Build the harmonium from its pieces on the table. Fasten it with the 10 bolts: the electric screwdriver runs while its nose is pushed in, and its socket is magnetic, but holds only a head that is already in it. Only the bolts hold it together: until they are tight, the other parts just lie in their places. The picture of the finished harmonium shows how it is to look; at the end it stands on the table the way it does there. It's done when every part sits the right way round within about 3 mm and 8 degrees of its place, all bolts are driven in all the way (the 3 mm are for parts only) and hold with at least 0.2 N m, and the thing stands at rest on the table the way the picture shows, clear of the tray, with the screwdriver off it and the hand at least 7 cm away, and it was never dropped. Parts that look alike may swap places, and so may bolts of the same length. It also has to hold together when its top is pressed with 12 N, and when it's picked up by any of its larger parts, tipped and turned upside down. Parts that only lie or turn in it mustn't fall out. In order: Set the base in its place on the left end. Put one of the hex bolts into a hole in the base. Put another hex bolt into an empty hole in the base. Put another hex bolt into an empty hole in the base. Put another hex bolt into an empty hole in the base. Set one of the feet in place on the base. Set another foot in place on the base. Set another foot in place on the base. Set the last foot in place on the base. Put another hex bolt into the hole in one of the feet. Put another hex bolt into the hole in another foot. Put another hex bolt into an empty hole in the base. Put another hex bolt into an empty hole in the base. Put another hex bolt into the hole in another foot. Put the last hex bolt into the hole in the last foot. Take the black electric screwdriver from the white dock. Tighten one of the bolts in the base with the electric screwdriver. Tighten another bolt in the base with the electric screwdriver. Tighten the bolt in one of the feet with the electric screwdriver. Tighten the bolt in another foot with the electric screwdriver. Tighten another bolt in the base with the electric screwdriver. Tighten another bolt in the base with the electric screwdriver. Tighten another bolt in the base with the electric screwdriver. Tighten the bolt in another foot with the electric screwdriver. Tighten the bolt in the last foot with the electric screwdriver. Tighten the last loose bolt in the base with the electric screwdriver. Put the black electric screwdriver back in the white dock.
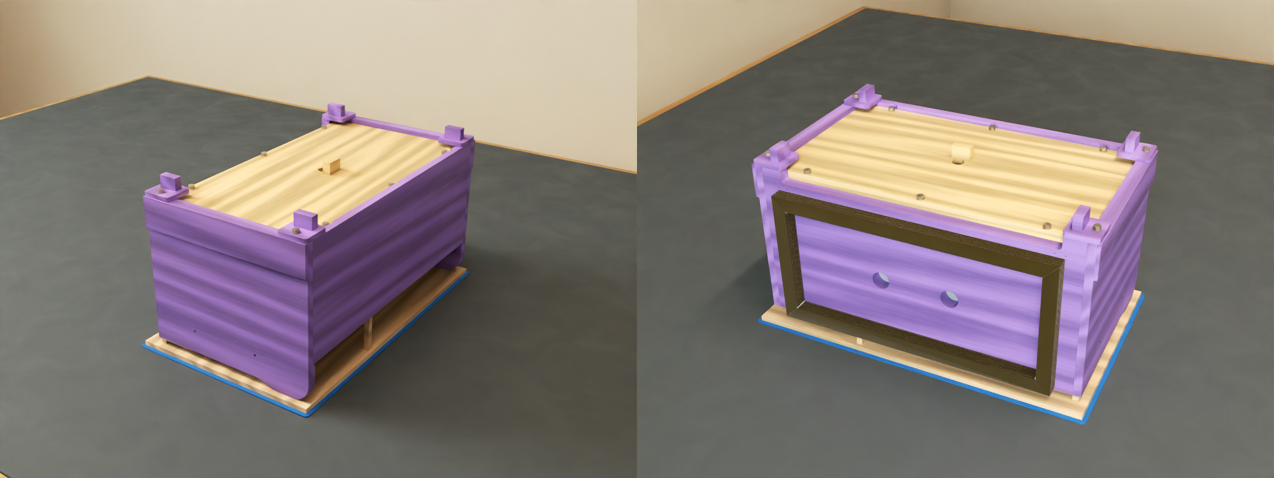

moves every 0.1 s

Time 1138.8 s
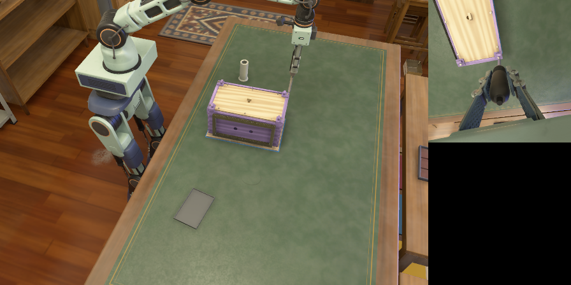C550 R574728538500600501517499599030e487651539

R498501500
R497502501
R496503501
R497503500
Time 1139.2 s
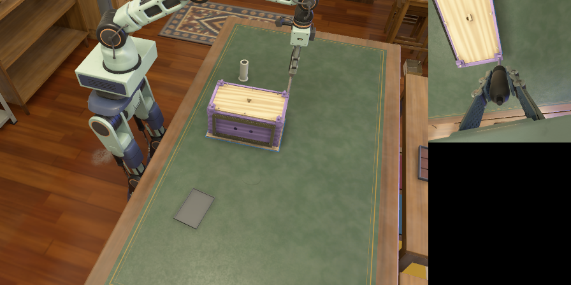C550 R573730539500600501517499599030e486649539

R498502499
R499502499
hold
R500501500
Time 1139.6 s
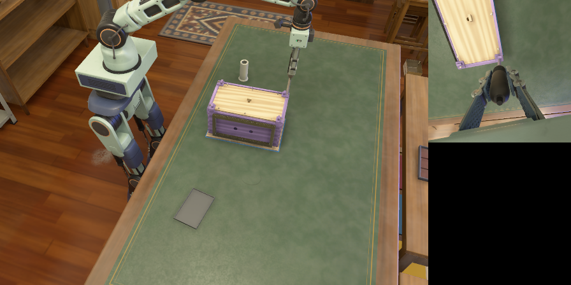C550 R572731538500600501517499599030e486649539

R500501500
R500502499
hold
R501501500
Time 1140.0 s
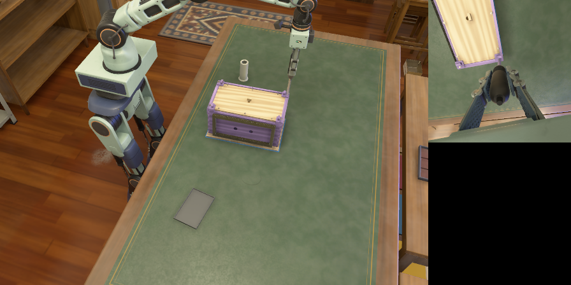C550 R572732538500600501517499599030e486649539

R500502500
R500503500
R500504500
R500506501
